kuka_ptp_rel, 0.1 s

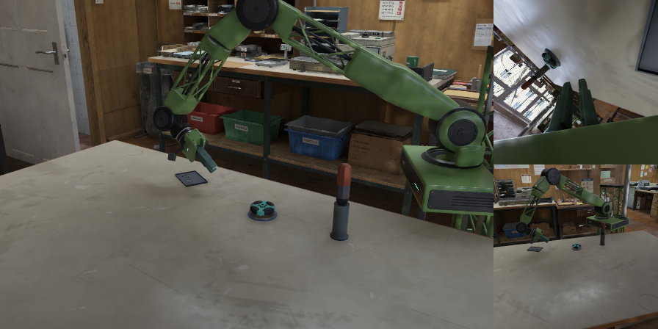R joints 2 57 89 22 86 -53, 792 60 66, -71 41 -58, 28 -59 -76, 12. Torso joints 607. Base. Camera 509 1395 599, 13 -93 -35, -99 -14 0

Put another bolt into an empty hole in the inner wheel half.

PTP_REL {A1 0.77, A2 0.21, A3 -0.98, A4 0.52, A5 0.35, A6 6.49}
